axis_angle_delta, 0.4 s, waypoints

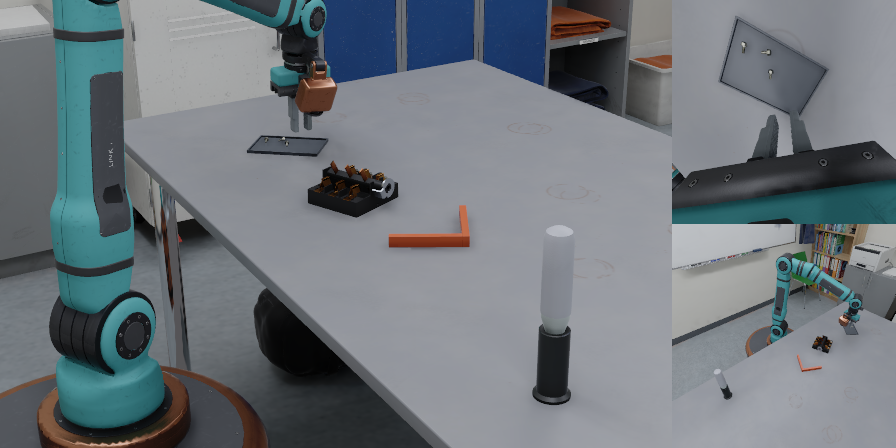R 644 -44 64, 3 5 -100, 82 -57 -1, 18. Base. Camera -1161 -1178 764, 79 47 -40, 49 -87 -3

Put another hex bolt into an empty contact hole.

position: 2.5 5.2 -2.8; rotation: -0.10 0.11 -0.99 22.8; gripper: 1.5
